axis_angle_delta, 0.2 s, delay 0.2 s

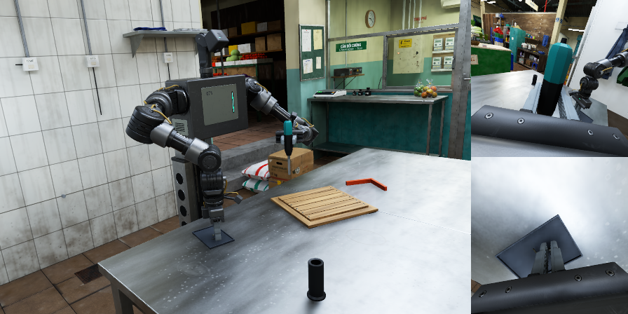R 488 -375 15, 0 0 -100, 83 -55 0, 7. L 524 -6 284, 57 -82 0, -82 -57 0, 32. Base. Camera 1369 -1083 588, -71 66 -25, 69 72 -7

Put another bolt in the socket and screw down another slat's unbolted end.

right position: -0.1 0.0 0.4; gripper: 1.0
left position: 0.0 0.0 0.1; rotation: -0.67 -0.74 -0.03 0.1; gripper: 0.0
base: 0.0 0.0 0.0
